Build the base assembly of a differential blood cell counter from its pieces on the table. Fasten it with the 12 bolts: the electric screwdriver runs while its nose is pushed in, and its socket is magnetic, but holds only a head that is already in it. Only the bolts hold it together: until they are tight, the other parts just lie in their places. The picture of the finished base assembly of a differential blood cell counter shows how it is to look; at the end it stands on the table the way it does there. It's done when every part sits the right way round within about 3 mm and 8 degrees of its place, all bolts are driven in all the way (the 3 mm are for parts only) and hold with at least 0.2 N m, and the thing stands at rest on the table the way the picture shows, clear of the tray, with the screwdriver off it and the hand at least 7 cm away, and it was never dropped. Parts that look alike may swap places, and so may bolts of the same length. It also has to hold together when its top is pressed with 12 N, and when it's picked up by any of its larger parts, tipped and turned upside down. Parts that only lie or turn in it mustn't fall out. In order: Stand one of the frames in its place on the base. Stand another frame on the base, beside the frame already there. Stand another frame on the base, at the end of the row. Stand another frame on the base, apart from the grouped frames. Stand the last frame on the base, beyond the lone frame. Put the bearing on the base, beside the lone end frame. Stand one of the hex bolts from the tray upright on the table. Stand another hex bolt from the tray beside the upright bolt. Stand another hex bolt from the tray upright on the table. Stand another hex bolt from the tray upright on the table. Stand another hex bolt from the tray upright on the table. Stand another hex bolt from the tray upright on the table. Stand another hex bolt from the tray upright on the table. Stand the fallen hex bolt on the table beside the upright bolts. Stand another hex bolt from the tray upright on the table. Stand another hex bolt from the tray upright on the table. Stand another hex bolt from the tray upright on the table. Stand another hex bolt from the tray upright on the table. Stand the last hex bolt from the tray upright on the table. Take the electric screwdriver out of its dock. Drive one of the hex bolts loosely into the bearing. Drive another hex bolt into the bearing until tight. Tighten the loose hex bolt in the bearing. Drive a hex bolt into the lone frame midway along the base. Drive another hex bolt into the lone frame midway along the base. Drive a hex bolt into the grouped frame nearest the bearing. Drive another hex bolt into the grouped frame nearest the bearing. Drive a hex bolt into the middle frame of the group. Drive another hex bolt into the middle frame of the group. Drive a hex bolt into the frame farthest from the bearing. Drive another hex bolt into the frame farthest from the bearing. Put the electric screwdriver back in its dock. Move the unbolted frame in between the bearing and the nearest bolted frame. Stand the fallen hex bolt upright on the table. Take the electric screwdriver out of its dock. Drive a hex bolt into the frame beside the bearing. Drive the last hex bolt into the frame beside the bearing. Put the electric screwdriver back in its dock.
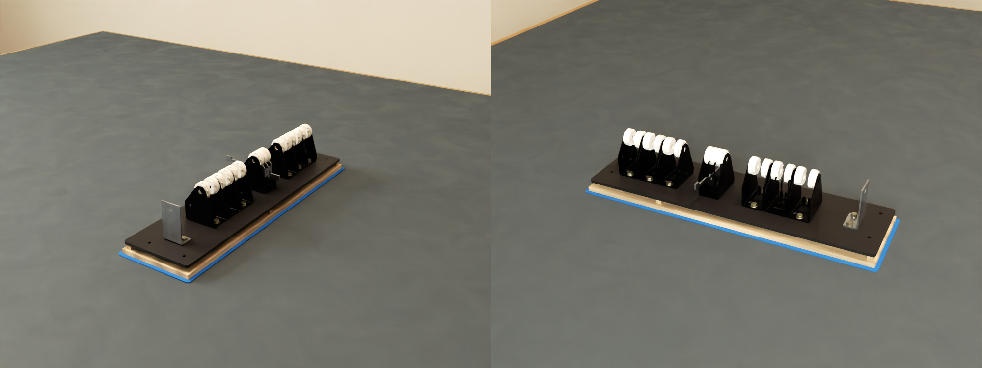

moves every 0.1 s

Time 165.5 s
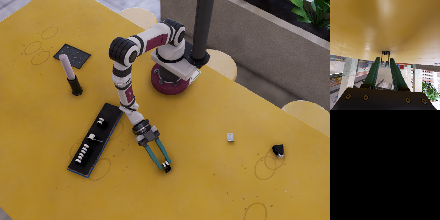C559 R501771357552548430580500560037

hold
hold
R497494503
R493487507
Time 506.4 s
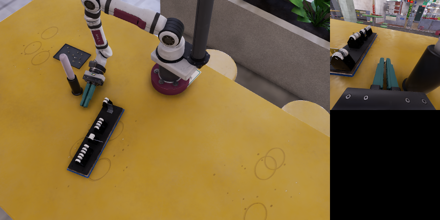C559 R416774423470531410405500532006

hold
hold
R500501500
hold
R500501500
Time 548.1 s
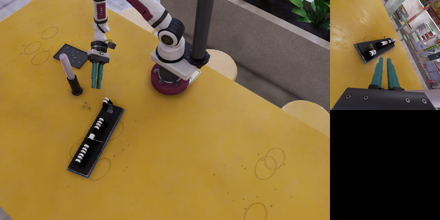C559 R432753432494544410430434472011

R508493506506481521500
R507494507506481521500
R506495508506481521500
R505497510506480520500
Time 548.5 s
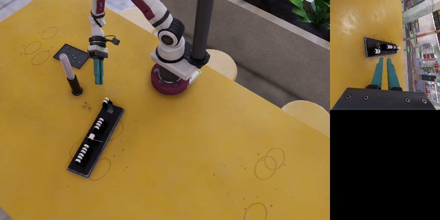C559 R435750435503551414463421451011

R503498511506480520500
R502499512506480520500
R500500513506480520500
R499502515506479519500
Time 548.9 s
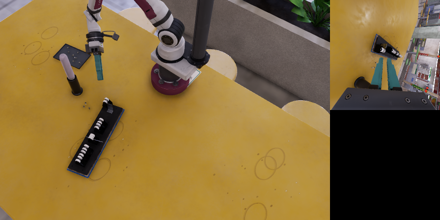C559 R436750440510561421502420439011

R497504516506479519500
R494504517505479519500
R492505518505478518500
R491506519506478517500
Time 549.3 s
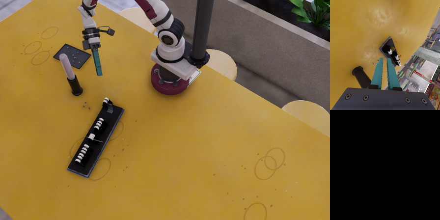C559 R434751447515569430541431441011

R490507519506478517500
R489507521506477517500
R487508524506477517500
R486509525506477517500
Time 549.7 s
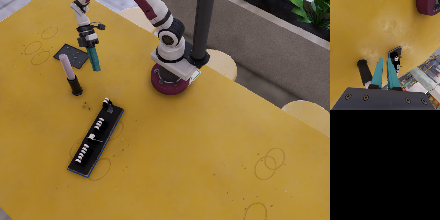C559 R430754455518579441574449455011

R484509525506477516500
R482508524507476515500
R479508525507476515500
R476509526507476514500
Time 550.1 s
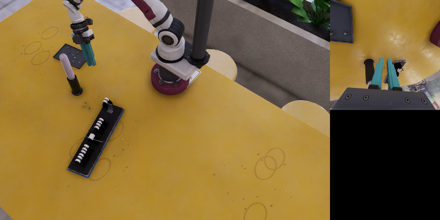C559 R423758466518587454594471481011

R474511527507476514500
R473511528508475513500
R471510529508475513500
R469509529508475512500
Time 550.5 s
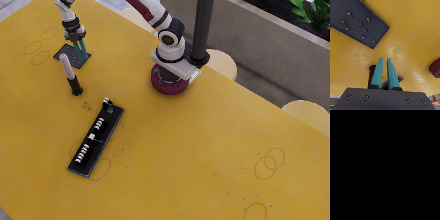C559 R412762477515594469598489514011

R468509530509474511500
R467509530509474510500
R467510530509474510500
R468511527509477509500
